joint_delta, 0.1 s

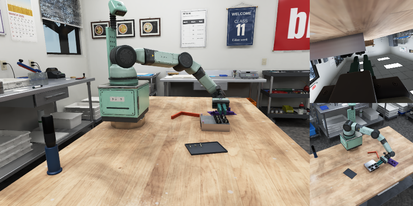R joints -39 90 -16 49 -42 91 -40, 525 83 70, 5 -96 -26, 100 5 0, 14. Camera 391 -1065 372, -21 95 -22, 98 21 -2

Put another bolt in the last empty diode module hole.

R498483499520499495501509
